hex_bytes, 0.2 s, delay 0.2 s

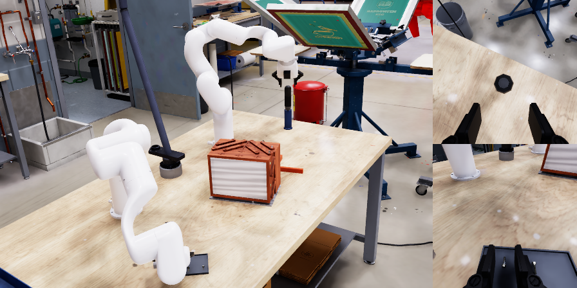R -192 861 1172, -11 47 88, 99 0 12, 26. L 322 637 2252, 9 87 49, 98 0 -18, 62. Camera 907, -3 39 92, 100 7 0

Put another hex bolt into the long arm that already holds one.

7D67EB81A7AD80682FE2C8008008008008008004C7
